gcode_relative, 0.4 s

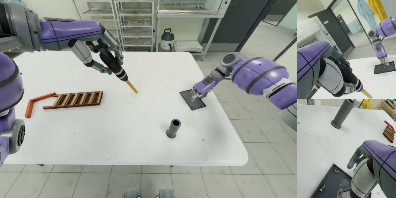R 536 -272 809, 3 0 -100, -38 93 -1, 17, tips 17 25 107, 17 69 108, 6 44 74, -10 40 66. L 429 95 1090, 26 -36 -90, -62 65 -44, 22, tips 15 -25 125, 24 -62 125, 6 -61 126, -10 -43 56. Base. Head 0 50. Camera 183 0 1235, 64 0 -77, 0 -100 0

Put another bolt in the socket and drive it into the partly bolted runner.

T1 G91 G1 X-5.9 Y8.7 Z-11.7 A1.1 B1.8 C14.8 S16.8
T2 G91 G1 X0.0 Y0.0 Z0.0 A0.0 B0.0 C0.0 S6.8
